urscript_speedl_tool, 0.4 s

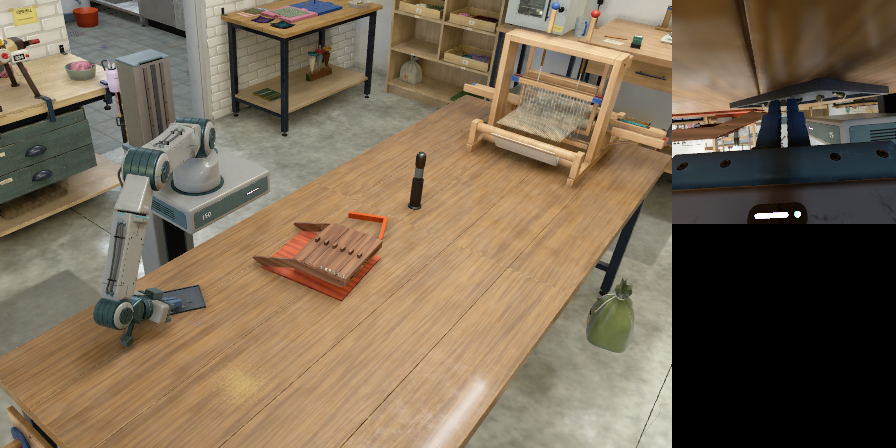R -386 1085 1224, 41 50 76, -88 1 47, 6. Base. Camera 1863, 2 55 83, 100 -4 0

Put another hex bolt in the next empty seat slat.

speedl(in_tool([-0.094, -0.063, 0.020, -0.21, 0.39, -0.16]), a=5)
rq_move(255)
set_base([0.000, 0.000, 0.000])
